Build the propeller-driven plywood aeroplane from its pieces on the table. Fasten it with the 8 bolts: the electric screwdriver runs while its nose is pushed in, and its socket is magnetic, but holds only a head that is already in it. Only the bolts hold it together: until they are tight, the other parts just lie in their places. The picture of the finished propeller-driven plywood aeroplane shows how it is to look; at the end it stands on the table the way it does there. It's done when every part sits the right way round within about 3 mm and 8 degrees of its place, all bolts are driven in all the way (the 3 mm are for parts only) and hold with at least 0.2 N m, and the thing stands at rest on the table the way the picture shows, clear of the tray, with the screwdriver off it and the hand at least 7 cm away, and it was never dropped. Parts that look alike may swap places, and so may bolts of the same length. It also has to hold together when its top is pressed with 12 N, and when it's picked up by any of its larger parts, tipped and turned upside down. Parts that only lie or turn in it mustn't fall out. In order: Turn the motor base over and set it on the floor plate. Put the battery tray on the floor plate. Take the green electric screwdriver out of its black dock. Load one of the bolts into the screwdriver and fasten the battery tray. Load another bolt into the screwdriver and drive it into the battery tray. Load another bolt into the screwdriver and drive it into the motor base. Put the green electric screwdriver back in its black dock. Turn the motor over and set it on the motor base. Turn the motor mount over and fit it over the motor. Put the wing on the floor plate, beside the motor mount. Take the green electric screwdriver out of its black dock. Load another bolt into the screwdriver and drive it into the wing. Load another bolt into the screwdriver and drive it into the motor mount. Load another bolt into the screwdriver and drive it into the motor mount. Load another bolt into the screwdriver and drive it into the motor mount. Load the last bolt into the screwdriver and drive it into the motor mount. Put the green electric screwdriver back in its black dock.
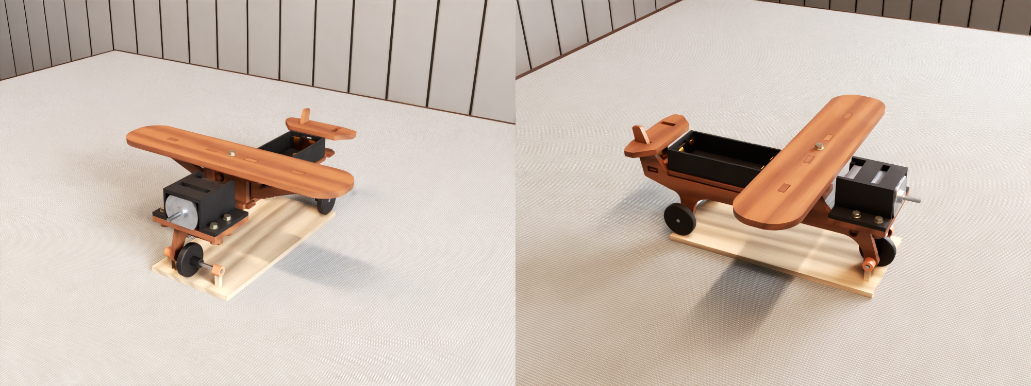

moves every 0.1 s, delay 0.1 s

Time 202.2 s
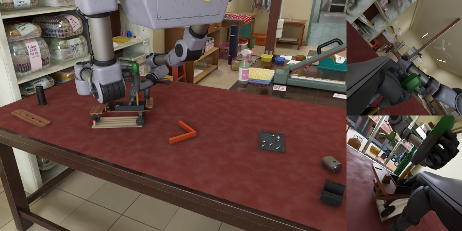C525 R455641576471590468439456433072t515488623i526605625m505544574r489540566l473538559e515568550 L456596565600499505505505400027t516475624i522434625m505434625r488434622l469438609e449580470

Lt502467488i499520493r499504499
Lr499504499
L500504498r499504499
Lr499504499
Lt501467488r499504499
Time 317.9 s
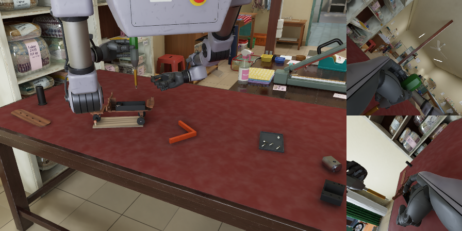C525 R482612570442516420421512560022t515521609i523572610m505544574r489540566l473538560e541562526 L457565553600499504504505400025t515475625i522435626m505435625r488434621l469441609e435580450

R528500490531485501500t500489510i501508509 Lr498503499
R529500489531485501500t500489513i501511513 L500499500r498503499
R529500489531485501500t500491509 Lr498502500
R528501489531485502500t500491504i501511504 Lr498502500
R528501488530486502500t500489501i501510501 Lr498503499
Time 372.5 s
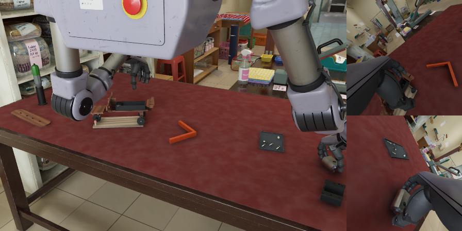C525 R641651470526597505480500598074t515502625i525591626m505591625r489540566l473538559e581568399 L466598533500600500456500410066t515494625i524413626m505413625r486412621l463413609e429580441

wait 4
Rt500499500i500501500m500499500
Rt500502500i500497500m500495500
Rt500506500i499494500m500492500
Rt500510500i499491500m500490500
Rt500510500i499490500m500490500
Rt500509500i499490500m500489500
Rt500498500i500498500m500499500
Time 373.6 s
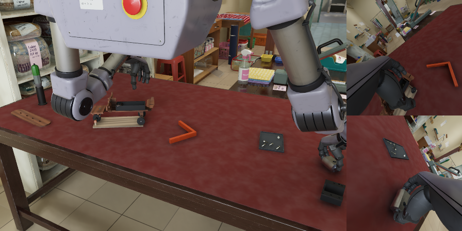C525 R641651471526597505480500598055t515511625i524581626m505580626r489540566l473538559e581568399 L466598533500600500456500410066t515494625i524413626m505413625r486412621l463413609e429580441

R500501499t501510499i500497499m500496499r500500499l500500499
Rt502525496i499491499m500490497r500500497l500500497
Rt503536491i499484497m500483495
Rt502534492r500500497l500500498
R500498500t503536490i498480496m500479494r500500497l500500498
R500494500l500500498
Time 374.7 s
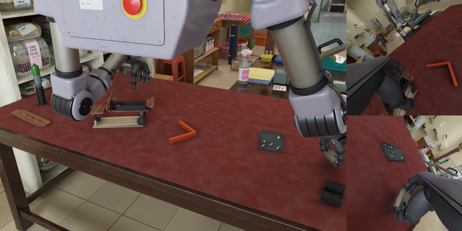C525 R642645470526597505480501598051t515514624i523579625m505580625r488541558l473539553e580569395 L466598533500600500456500410066t515494625i524413626m505413625r486412621l463413609e429580441

Rr500501499
Rr500501499l500501499
Rr500501499
Rr500501499
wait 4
Ri499481497
hold
Lt500502500i500497500m500499500r500502500
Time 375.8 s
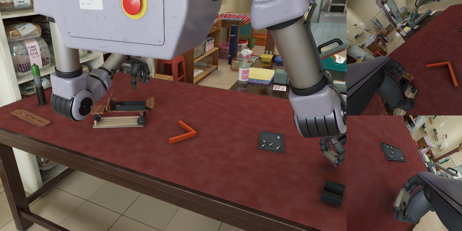C525 R641645470526597505480500598051t515514624i523579625m505580625r488543556l472540551e580569395 L466598533500600500456500410066t515494625i524413626m505413625r486412621l463413609e429580441

Lt500508500i501491500m500494500r502520495l502509501
Lt500514499i501485499m500487500r503538479l507534495
Lt500515499i501486499m500484500r503541456l510549473
Lt500511499m500488500r501525454l507536452
Rm500478493 Li500497499r500508469l502513459
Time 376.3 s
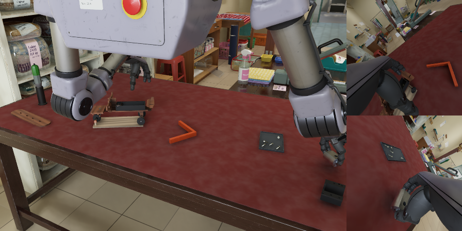C525 R641645470526597505480500598051t515514624i523579626m505580625r488543556l472540551e580569395 L466598533500600500456500410096t515510624i526396625m505397626r489457587l473459592e429580441

Lr500501488l500500482
Rt502536490 Ll500500496
Lr500500499l500499497
hold
Rt503536490
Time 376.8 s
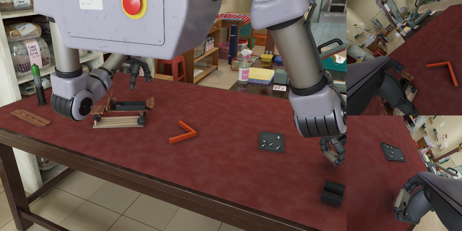C525 R641645470526597505480500598051t514514624i523579626m505580625r488543556l472540551e580569395 L466598533500600500456500410096t515512623i526395624m505394626r489460566l473462559e429580441

hold
Rt504536490
R497496502500500502500 L505497499501502498500t500492502i499508502m500503500
R490491504499500506500 L513492496503506495500t500488502i499512502m500507500
R480483509498501512500 L524484492506512490500t500487501i499513501m500509500
R471476513497501518500 L534478488509517486500t500489500i499511500m500510500
R466472517497501522500 L540474486510521483500t500491500i499509500m500510500
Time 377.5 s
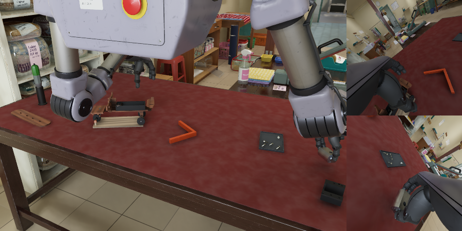C525 R635641472514599503481500598051t514514624i523579626m505580625r488543556l472540551e580569394 L473593531509599506446510416079t515499625i525408626m505402626r489460566l473462559e429580440

R464470518497501524500 L543472486511522481500t500496500i500503500m500511500
R462470519496502526500 L544471486511523480500t500496500i500503500m500505500
R462470520496502526500 L544471485511523480500m500505500
R461470520496501526500 L545471485511524480500t500497500i500501500m500502500
R461470521497501526500 L546470487511524480500t501486499i500507500m500508499r500500498l500500498
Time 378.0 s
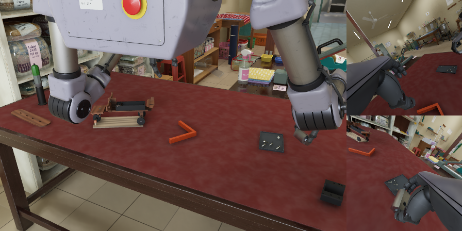C525 R615627481472596496484499599051t514514624i523579626m505580625r488543556l472540551e581568400 L496579524543589514427544447062t515491625i524415626m505414626r489460566l473462559e429580437

R461471520497501526500 L546471488511524480500t502475496i499513498m500512497r500500497
R462471520496501526500 L545473488511523480500t500503500i500499500m500499500r500500501l500500501
R463472519496501526500t505536490 L537478489509519483500r500500502
R461472520496502526500 L529482491507515486500
R460472520497502526500 L518489494504510491500
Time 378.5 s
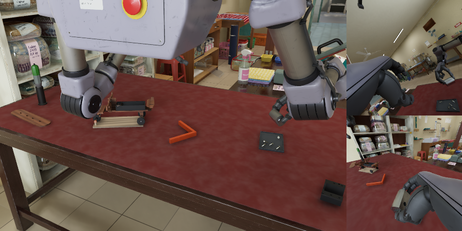C525 R594612490434575492486499599051t514514624i523579626m505580625r488543556l472540551e580566408 L518565518572569507432572485056t515487625i524417626m505417625r489460566l473462560e435580444

R459472520497501526500
R460473520496501526500 L502499500
R461474520496502525500
R461474519496502525500t506536490
R460474518497501525500
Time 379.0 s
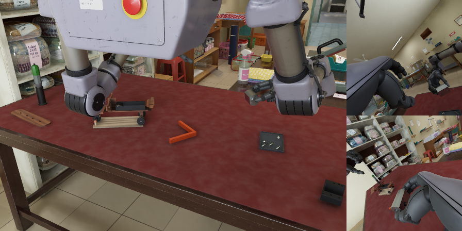C525 R570596501406534490490501599051t514514624i523579626m505580625r488543556l472540551e574566415 L521563517576565504436576491059t515490625i524416626m505416625r489460566l473462560e437580447

R460475517497501525500 L500500500
R459475516497502525500
R457475516496502525500
R457476515496501525500
R458476516496501524500
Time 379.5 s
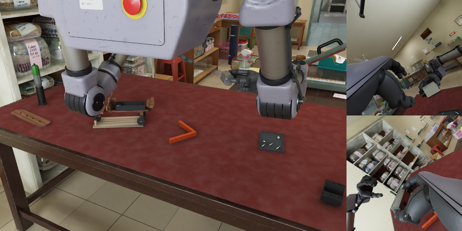C525 R550583509401495491491503600051t514514624i523579626m505580625r488543556l472540551e565569418 L521563516576565504436576491059t515490625i524416626m505416625r489460566l473462560e437580447

R460476516497502523500
R465478514497502520500
R473483511498501516500
R484490507499501509500
R493495503499500504500
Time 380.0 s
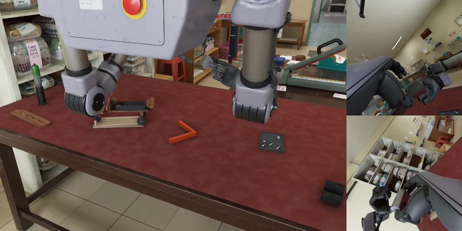C525 R533572515408460494492505600051t514514624i523579626m505580625r488543556l472540551e551572419 L521563516576565504436576491059t515490625i524416626m505416625r489460566l473462560e437580447

R499498501
R501499500500500500500
hold
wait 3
Rt506537490
hold
